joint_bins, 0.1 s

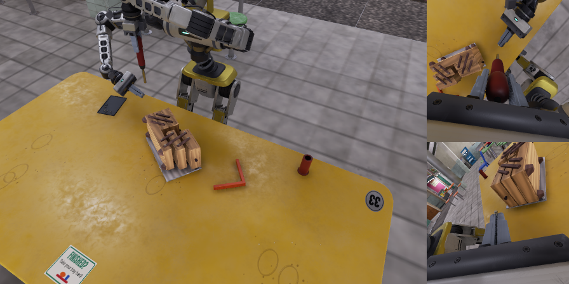R joints 37 78 -71 115 -24 45 -81, 322 -161 143, 4 95 -30, 89 -17 -42, 2. L joints 121 -8 -81 77 -61 99 20, 317 -125 399, 1 -2 -100, -94 -34 0, 34. Torso joints 399. Base. Camera 1148 668 1008, -60 -32 -73, -47 88 0

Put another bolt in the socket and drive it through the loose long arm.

121 125 133 128 135 130 101 0 128 128 128 128 128 128 128 1 128 128 128 128
